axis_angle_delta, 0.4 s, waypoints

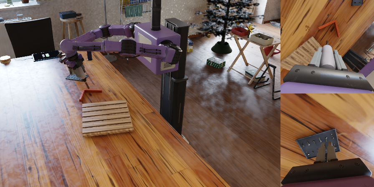R 551 -396 41, 0 0 -100, 68 -73 0, 9. L 573 21 234, -30 -17 -94, -81 -47 35, 37. Base. Camera 883 1519 987, -37 -77 -52, -90 43 0

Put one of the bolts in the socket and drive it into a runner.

right position: 0.0 0.0 -1.0; rotation: -0.09 -1.00 -0.02 0.3; gripper: 1.0
left position: 0.0 0.0 0.1; gripper: 2.7
base: 0.0 0.0 0.0
